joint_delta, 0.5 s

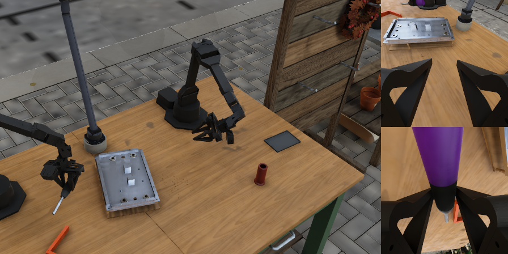R joints 61 -11 130 -16 57 128, 237 -252 848, 24 -6 -97, 83 53 18, 31. L joints 5 10 111 50 94 49, 332 289 913, -46 -73 -51, -84 54 0, 40. Camera 1455 -764 2194, -58 52 -63, 63 77 7

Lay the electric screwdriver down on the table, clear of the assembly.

R455606501445524514490
